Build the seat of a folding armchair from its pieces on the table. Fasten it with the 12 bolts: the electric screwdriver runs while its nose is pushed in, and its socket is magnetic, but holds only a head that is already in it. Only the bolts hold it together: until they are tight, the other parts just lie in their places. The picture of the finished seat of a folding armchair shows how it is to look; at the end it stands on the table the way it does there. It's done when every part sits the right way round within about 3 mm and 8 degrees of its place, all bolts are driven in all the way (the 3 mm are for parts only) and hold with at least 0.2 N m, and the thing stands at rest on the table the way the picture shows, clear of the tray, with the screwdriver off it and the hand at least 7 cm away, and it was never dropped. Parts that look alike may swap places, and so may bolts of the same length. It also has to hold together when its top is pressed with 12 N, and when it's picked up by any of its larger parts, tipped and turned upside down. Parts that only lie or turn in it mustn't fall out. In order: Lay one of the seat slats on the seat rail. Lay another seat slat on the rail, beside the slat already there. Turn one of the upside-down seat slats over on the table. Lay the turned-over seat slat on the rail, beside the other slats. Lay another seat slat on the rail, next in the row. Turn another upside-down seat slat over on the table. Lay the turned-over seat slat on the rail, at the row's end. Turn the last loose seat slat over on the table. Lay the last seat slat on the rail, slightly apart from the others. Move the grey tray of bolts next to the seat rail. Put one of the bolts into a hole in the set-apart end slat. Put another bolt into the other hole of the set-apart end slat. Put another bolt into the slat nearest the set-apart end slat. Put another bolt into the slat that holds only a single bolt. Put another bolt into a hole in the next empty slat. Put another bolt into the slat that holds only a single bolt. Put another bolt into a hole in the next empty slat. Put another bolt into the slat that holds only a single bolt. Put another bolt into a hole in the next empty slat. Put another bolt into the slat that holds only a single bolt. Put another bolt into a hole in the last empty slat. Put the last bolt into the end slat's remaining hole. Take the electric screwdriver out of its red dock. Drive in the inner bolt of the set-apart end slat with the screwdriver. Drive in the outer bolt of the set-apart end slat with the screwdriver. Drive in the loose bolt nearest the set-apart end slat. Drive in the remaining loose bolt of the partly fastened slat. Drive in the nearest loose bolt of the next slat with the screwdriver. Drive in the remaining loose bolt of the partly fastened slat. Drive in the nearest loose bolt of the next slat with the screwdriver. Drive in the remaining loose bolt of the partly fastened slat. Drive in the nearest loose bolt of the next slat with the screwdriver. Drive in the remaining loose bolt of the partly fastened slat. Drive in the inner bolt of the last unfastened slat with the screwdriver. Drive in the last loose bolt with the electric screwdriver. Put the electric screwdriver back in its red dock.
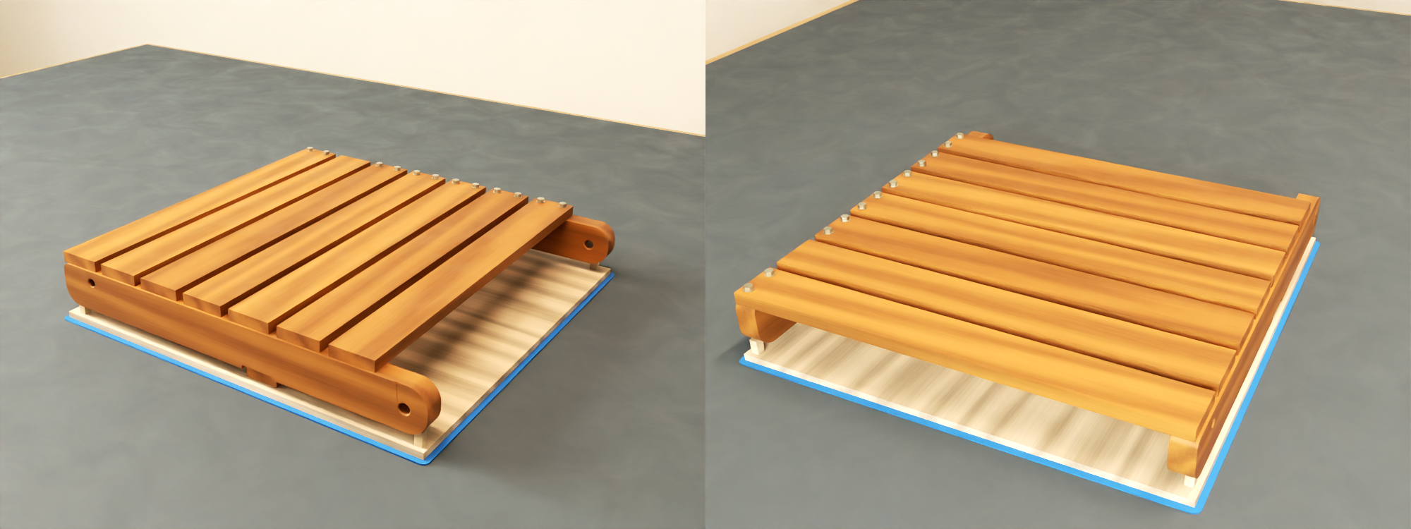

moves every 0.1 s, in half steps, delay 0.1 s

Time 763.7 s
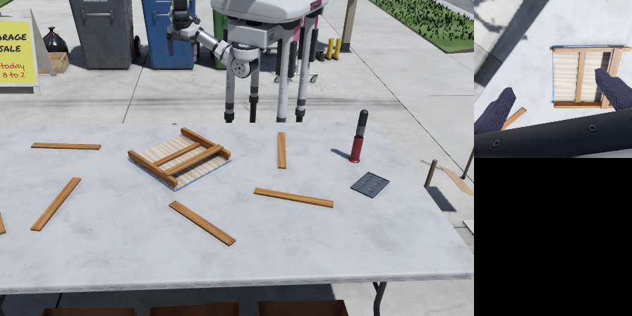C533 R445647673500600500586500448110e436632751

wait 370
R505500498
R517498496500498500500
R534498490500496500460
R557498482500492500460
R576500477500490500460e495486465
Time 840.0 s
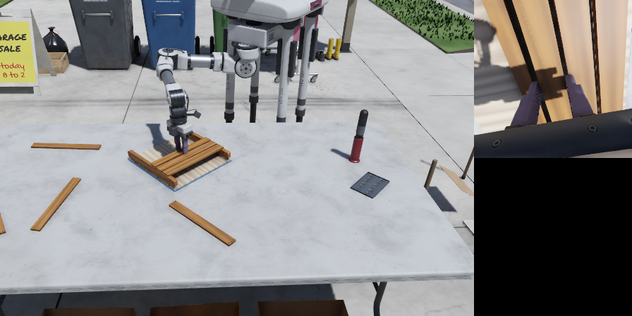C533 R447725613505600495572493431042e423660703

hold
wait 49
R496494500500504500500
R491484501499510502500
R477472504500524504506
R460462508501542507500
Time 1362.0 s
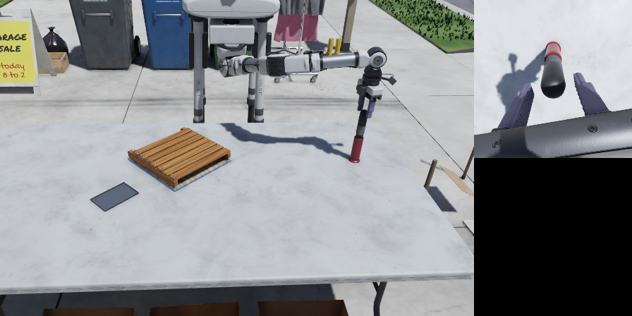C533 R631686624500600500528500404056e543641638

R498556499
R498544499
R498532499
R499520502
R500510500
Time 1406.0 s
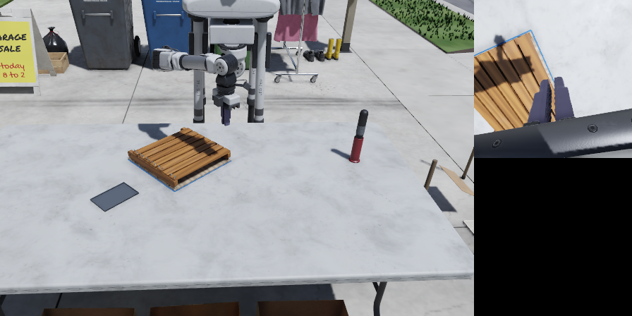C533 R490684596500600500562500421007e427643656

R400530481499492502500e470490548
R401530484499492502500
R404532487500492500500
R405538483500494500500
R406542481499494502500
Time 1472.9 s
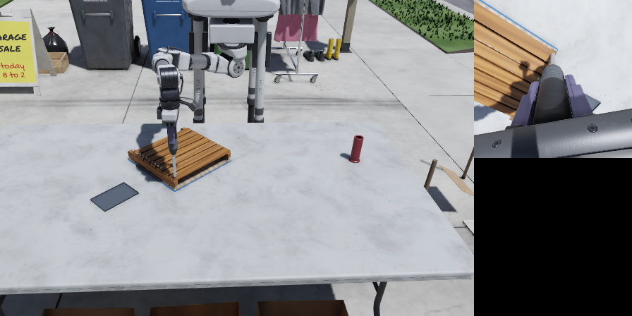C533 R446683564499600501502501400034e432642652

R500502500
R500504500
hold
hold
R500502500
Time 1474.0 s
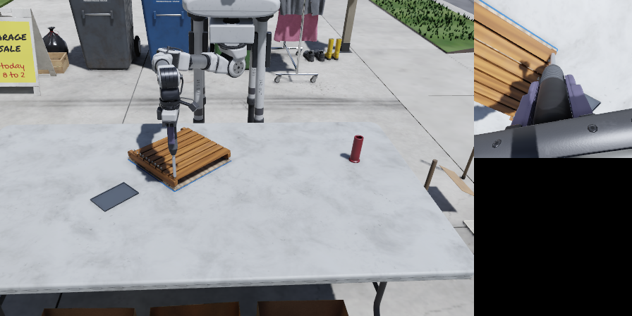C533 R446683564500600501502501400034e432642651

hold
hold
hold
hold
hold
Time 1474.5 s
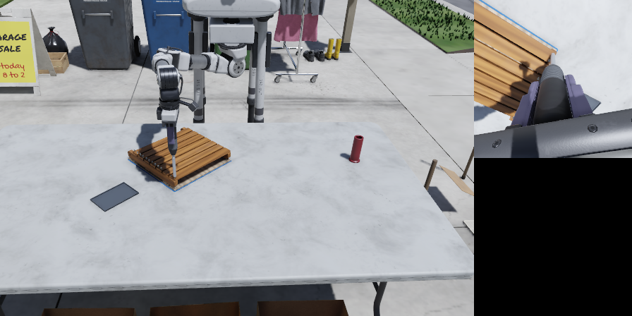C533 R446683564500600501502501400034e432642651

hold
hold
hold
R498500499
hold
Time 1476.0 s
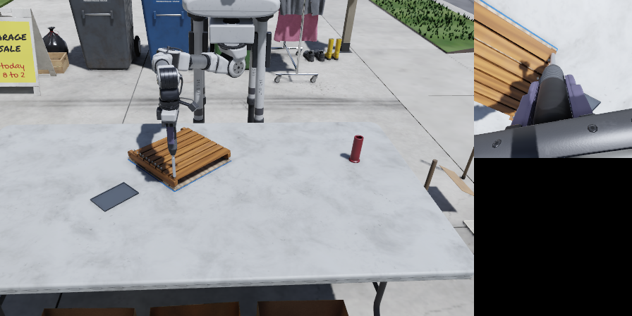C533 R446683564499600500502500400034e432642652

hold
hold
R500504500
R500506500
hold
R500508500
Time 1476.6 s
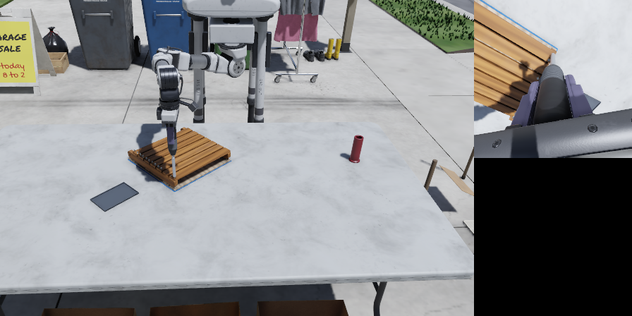C533 R446684564499600500502500400034e432642652

hold
R500508500
hold
hold
R500506500
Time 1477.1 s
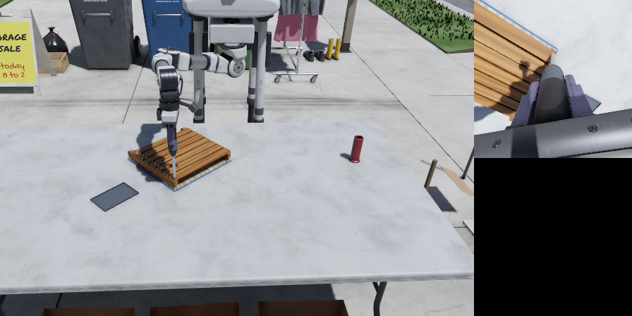C533 R446684564499600500502500400034e432642652

R500508500
hold
R500508500
hold
R501508498
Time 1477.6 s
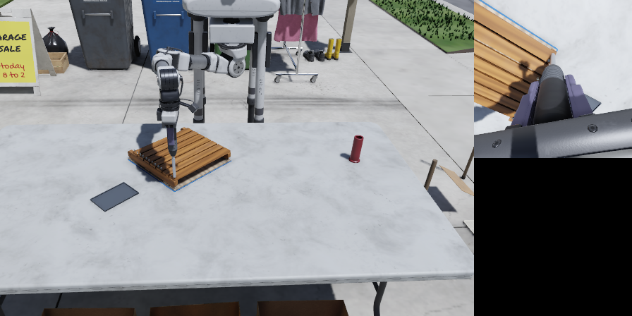C533 R446685564499600500503500400034e431642652

hold
R500510500
hold
hold
hold
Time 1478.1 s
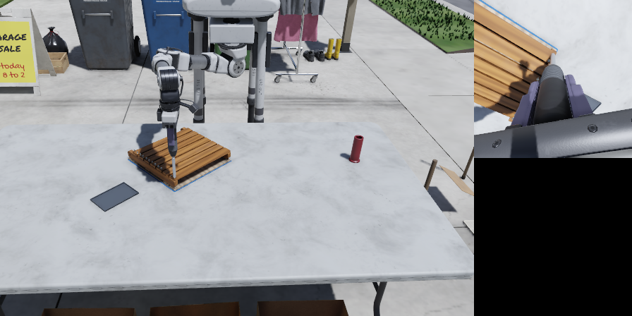C533 R446685564499600500503500400034e431642652

hold
R501510498
hold
hold
hold
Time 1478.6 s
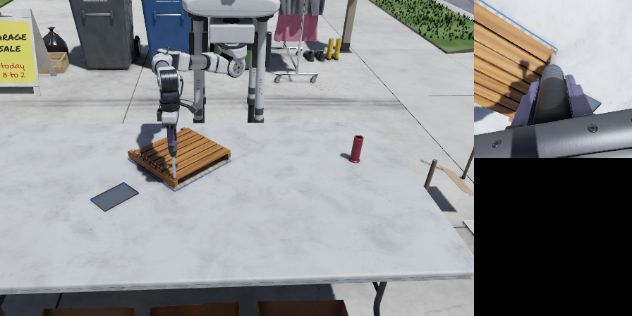C533 R446685564499600500503501400034e432643651

hold
R500510500
hold
hold
hold
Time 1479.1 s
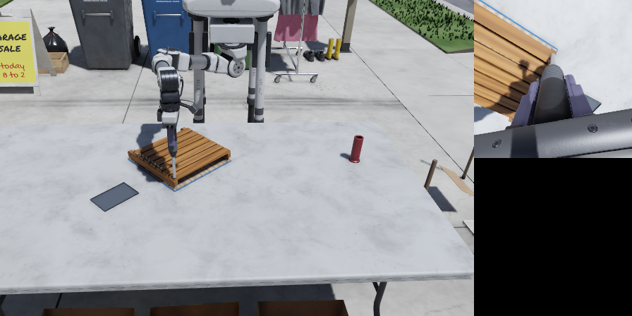C533 R446685564499600500503500400034e431643652

hold
R498510499
hold
hold
hold
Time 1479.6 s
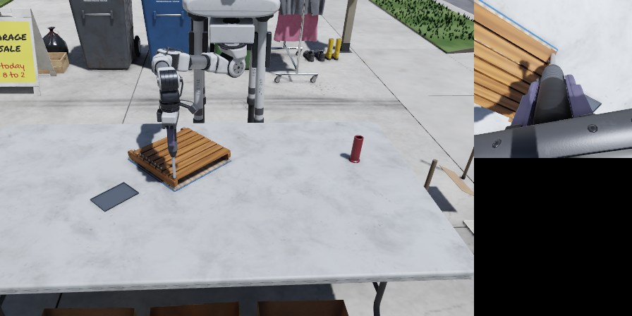C533 R446686564499600500503500400034e431643652

R500510500
hold
hold
hold
R501510498
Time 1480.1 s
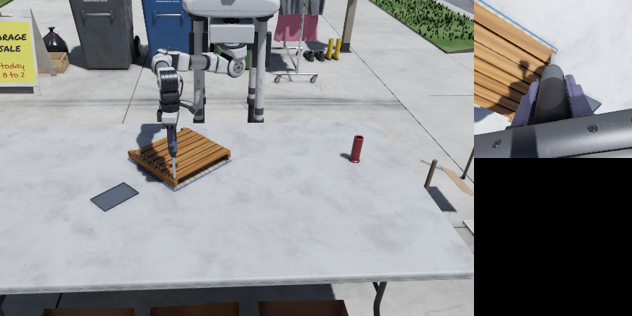C533 R446686564499600500503500400034e431643652

hold
hold
hold
R500510500
hold
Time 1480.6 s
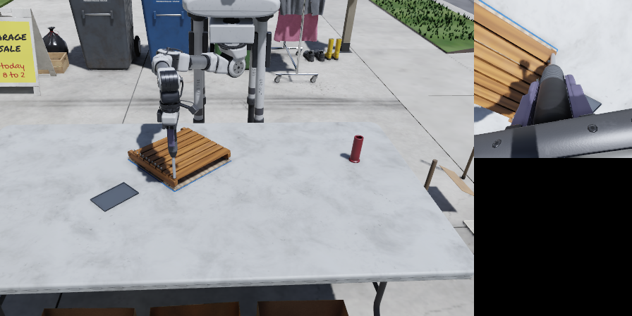C533 R446686564499600500503501400034e431643652

hold
hold
hold
R498510499
hold
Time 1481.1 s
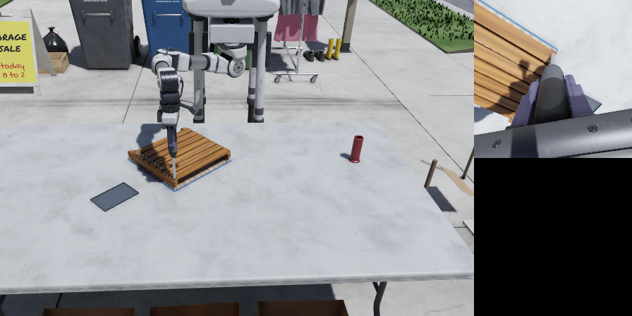C533 R446686564499600500503500400034e431643652

hold
R500510500
hold
hold
hold
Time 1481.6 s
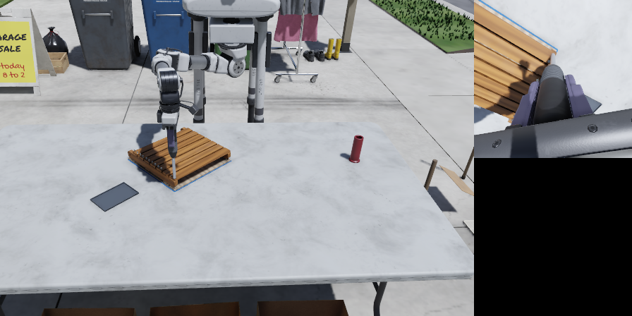C533 R446686564499600500503500400034e431643652

R501510498
hold
hold
hold
hold
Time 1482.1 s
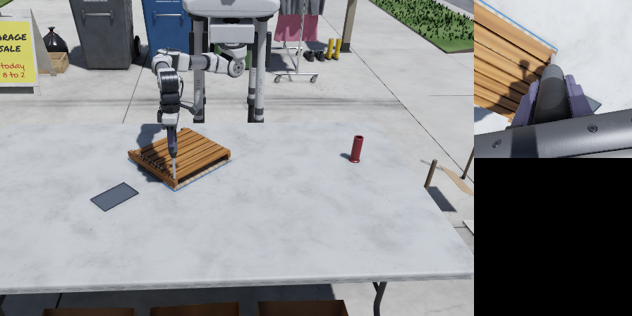C533 R446686564499600500504501400034e431643652

hold
hold
hold
hold
hold
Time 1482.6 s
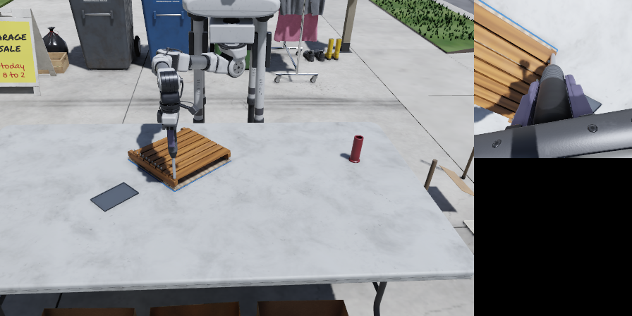C533 R446686564499600500503500400034e431643652

hold
hold
hold
hold
hold
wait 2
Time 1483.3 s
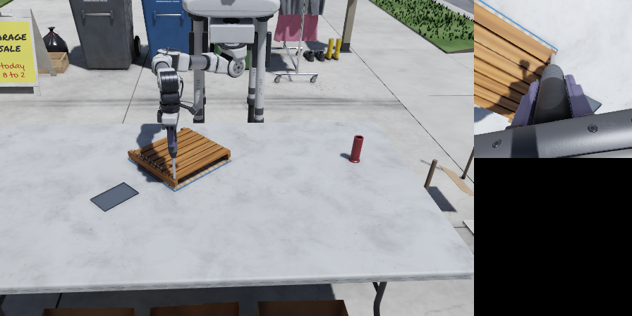C533 R446686564499600500503501400034e431643652

hold
hold
hold
hold
hold
hold
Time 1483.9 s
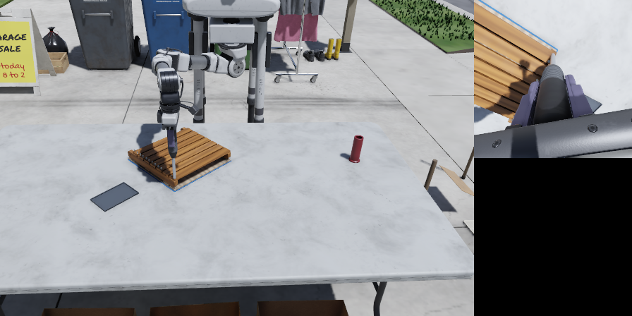C533 R446686564499600500503501400034e431643652

hold
hold
hold
hold
hold
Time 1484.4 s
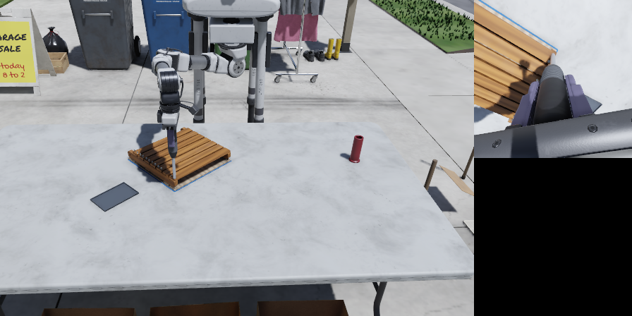C533 R446686564499600500503500400034e431643652

hold
hold
hold
hold
hold
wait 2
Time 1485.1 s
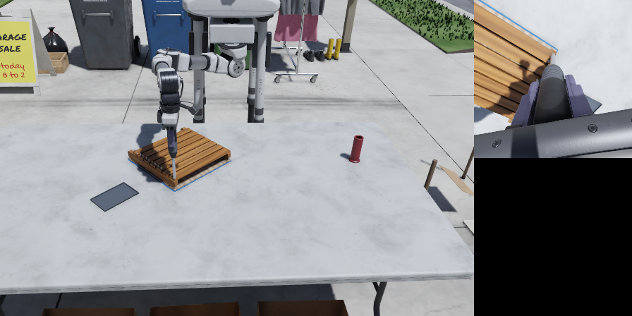C533 R446686564499600500503501400034e431643652

hold
hold
hold
hold
hold
hold
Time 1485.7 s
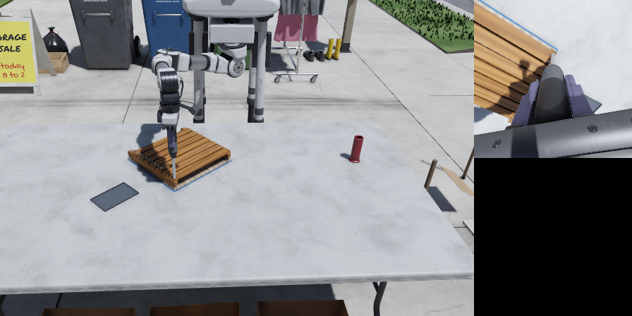C533 R446686564499600500503501400034e431643652

hold
hold
hold
hold
hold
hold
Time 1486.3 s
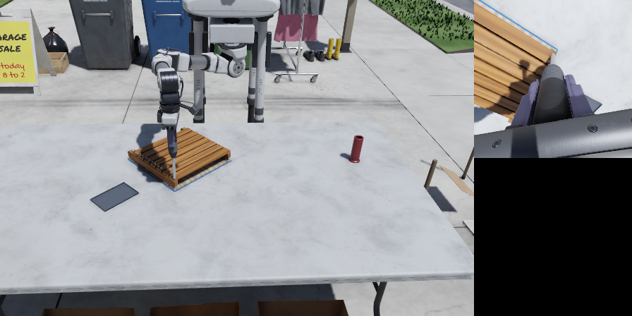C533 R446686564499600500503500400034e431643652

hold
hold
hold
hold
hold
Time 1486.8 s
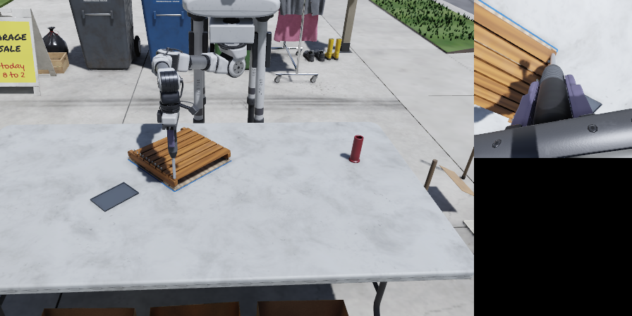C533 R446686564499600500503500400034e431643652

hold
hold
hold
hold
hold
hold
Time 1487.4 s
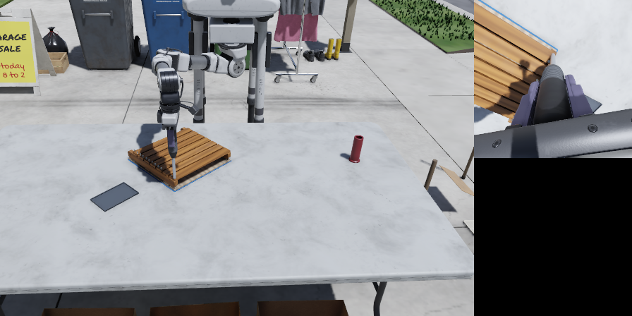C533 R446686564499600500503501400034e431643652

hold
hold
hold
hold
hold
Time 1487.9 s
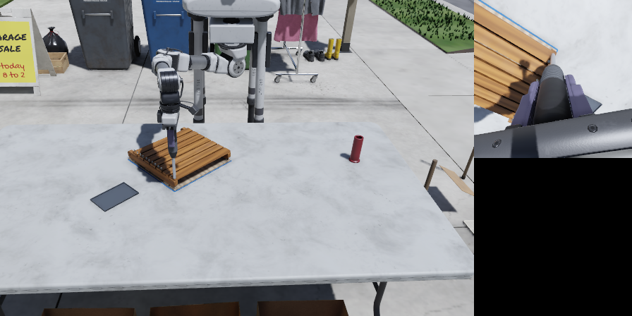C533 R446686564499600500503501400034e431643652

hold
hold
hold
R498508499
R499502497
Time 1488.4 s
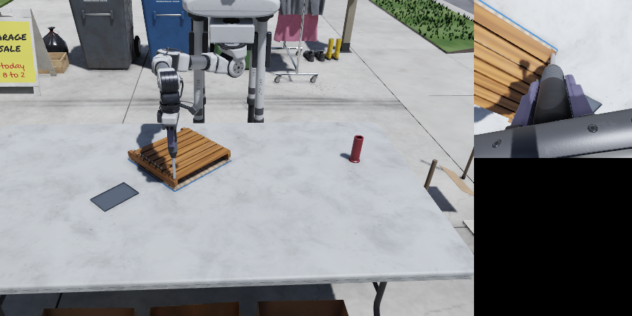C533 R446686564499600500503500400034e431643652

R498492499
R497484503
R490478509
R479476520
R475484524
